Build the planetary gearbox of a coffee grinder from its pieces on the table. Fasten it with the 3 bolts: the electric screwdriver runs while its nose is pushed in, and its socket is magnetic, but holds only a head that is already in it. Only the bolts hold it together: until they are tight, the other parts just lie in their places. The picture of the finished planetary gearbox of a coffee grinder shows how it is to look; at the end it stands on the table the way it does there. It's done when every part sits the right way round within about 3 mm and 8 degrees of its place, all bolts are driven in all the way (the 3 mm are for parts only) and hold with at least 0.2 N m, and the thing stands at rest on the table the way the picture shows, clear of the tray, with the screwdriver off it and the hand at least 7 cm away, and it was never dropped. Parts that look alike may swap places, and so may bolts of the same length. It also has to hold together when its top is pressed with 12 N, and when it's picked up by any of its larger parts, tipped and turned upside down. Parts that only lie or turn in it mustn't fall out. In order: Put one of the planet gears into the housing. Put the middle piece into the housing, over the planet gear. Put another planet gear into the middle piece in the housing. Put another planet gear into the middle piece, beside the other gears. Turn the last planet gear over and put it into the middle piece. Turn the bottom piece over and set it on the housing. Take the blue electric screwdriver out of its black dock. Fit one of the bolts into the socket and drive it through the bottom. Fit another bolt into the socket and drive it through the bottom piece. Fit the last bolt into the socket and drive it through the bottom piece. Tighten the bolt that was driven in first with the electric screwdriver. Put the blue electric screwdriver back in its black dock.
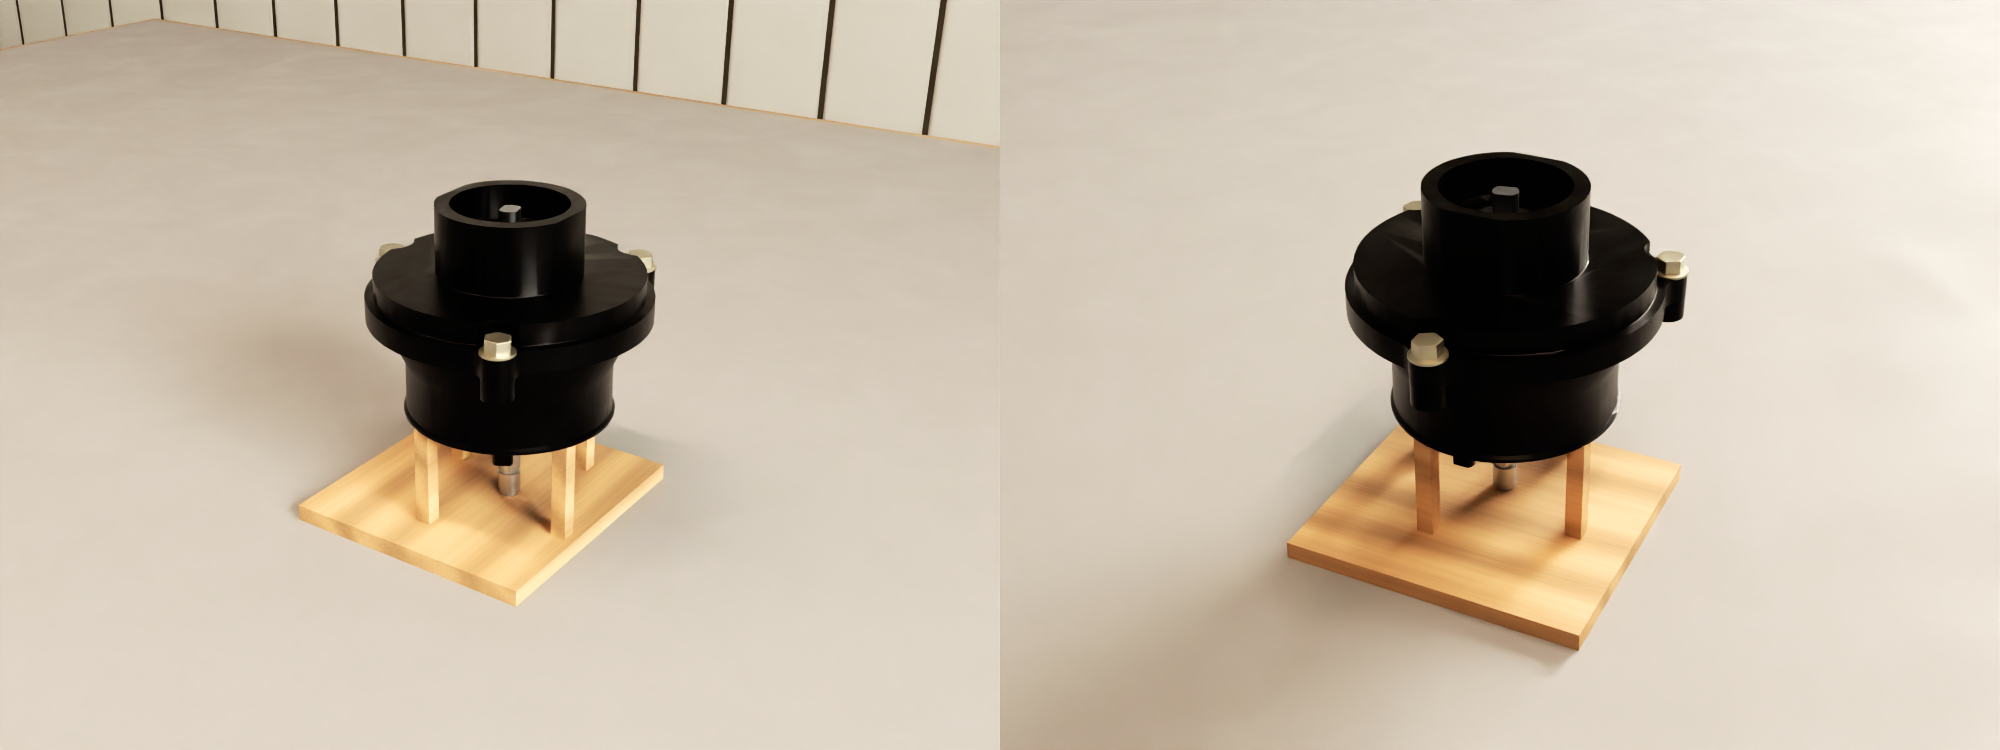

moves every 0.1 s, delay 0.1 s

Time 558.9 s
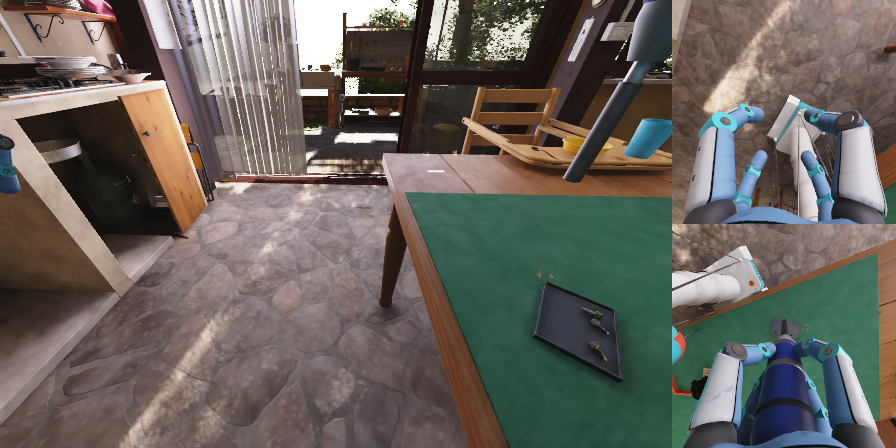C535 R555487305500600500593500538029t500479622i521500622m500521623r479500622e621435272 L408528303499600500524500597061t500537623i537500623m500463623r463500623e359461248 E497535

R502497498i459501464r541501464 L502498499 B562560478
R502496497500500500500i459501464r541501464 L503498498 B554559478
R503497497i459501465r541501464 L503498498 B544558477
R503497496i459501465r541501464 L503498498 B533558477
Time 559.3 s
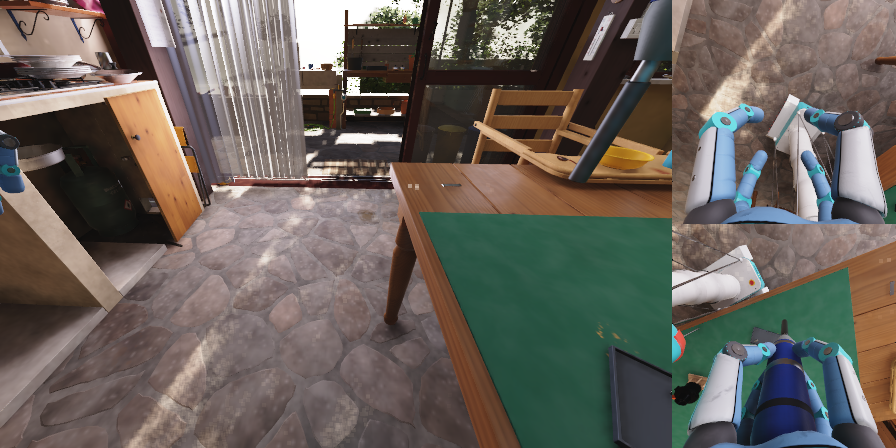C534 R557485302500600500592500538029t500479622i521500622m500521623r479500622e623433272 L411527300499600500523500597061t500537623i537500623m500463623r463500623e361460249 E497535

R502497496i459501464r541501464 B520558476
R502497497i459501464r541501464 L502498498 B510558474
R504496495500501500500i459501464r541501464 L504497499501501500500 B506558469
R505497496i459501464r541501464 L505498500 B504556481
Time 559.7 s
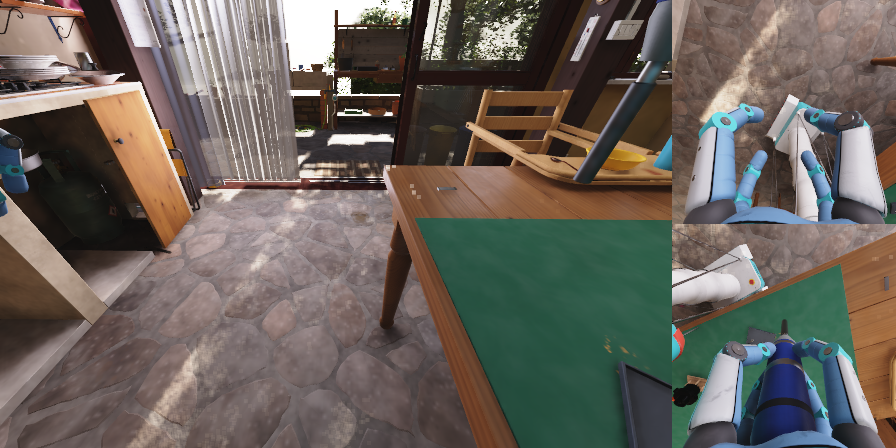C536 R555484299501600500594500534029t500479622i521500622m500521623r479500622e618433270 L409526303500600500527500596061t500537623i537500623m500463623r463500623e356459252 E497535

R497499503500498500500i459501465r541501464 L496499494500498500500 B503554494
R492497505i459501465r541501464 L492500491 B503554483
R501496497500500500500i459501464r541501464 L502498498500500500500 B503554468
R515497490501503500500i459501464r541501464 L514497507500503500500 B502553461
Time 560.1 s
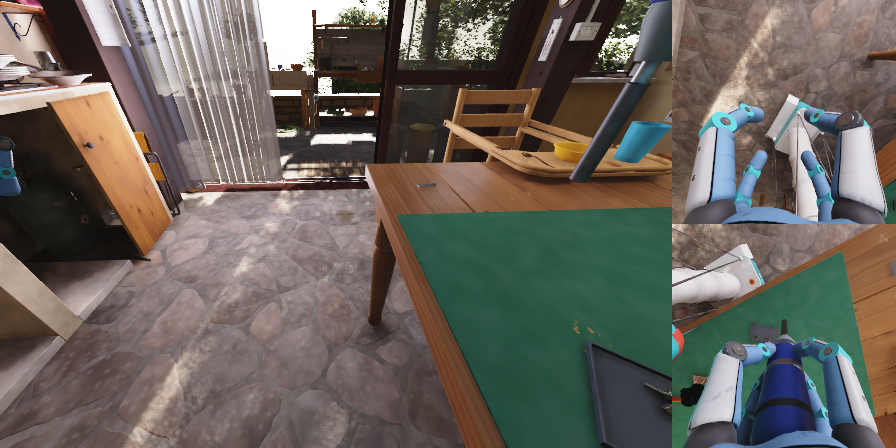C536 R554484300501600499593500536029t500479622i521500622m500521623r479500622e618433270 L408526301500600500526500597061t500537623i537500623m500463623r463500623e355459250 E497535

R515499492500504500500i459501464r541501464 L514498510500503500500 B501551459
R509498495500503500500i459501464r541501464 L510499508500503500500 B501550453
R509497494500502500500i459501464r541501464 L510499506500503500500 B500549446
R513497492500503500500i459501464r541501464 L513498507500503500500 B499547437
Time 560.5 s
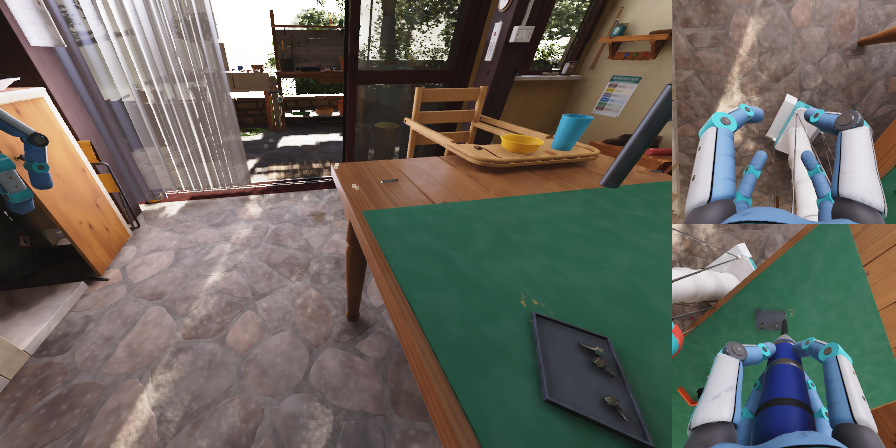C535 R561485298500600500594500533029t500479622i521500622m500521623r479500622e624435268 L415527304500600500529500596061t500537623i537500623m500463623r463500623e360462255 E497535

R515497492500503500500i459501464r541501464 L515498508500503501500 B498545435
R510497494500502500500i459501464r541501464 L511499505 B496542435
R508497496500502500500i459501464r541501464 L510499504500501500500 B495540428
R511497495i459501464r541501464 L511498503500502500500 B493537432
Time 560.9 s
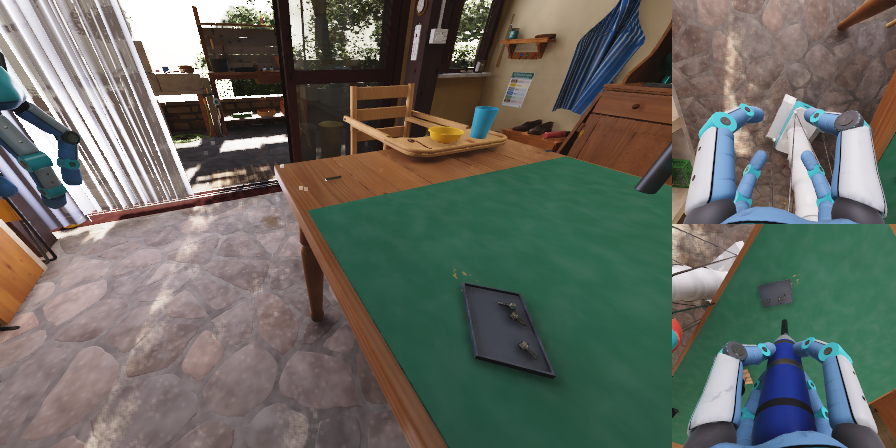C535 R573490291500600500596500528028t500479622i521500622m500521623r479500622e633440260 L428532305499600500534500594061t500537623i537500623m500463623r463500623e369468257 E497535

R507497498i459501464r541501464 L507498498501500500500 B493533437
R504497501500499500500i459501464r541501464 L504499496 B494530437
R504497502i459501464r541501464 L504499499 B496528431
R509498498500501500500i459502464r541501464 L510498503500501500500 B496526423
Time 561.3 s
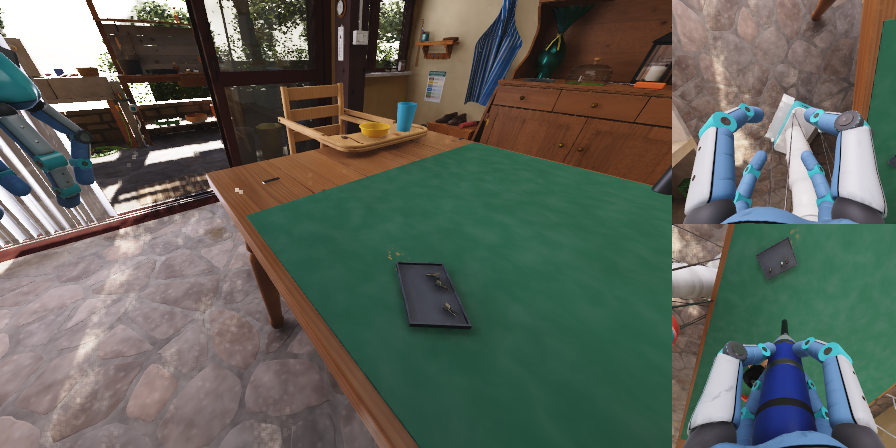C535 R572486294500600500596500529028t500479622i521500622m500521623r479500622e632436260 L426527307499600501533499594061t500537623i537500623m500463623r463500623e366465262 E497535

R513498494500503500500i459502464r541501464 L513498506500502500500 B496524417
R512497493i459502464r541502464 L513498504500502500500 B497520422
R506497498i459502464r541502464 L507498500 B498517426
R505497501i459502464r541502464 L505499500 B499515419
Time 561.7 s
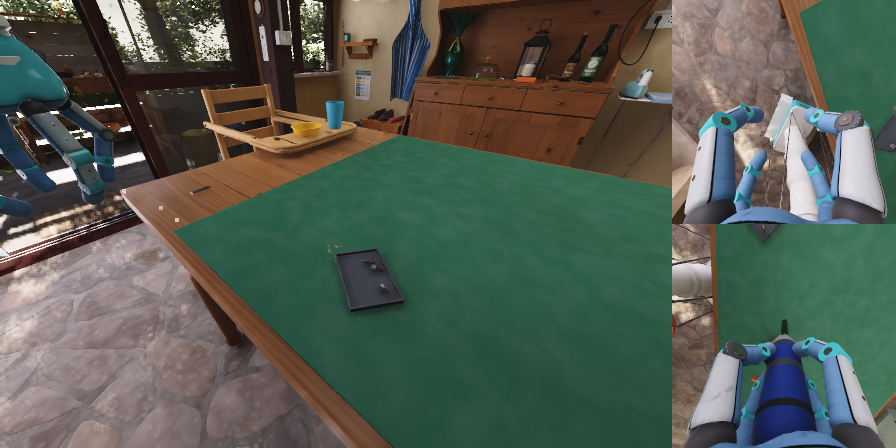C535 R576486292500600500597500526028t500479622i521500622m500521623r479500622e634438255 L431528308499600501535500594061t500537623i537500623m500463623r463500623e369466266 E497535

R509497498i459502464r541502464 L508499502500501500500 B499513415
R508497496i459502464r541502464 L508498501 B500510421
R503497500i459502464r541502464 L504498497500499500500 B500506429
R500498505500499500500i459502464r541502464 L499499496 B501504430
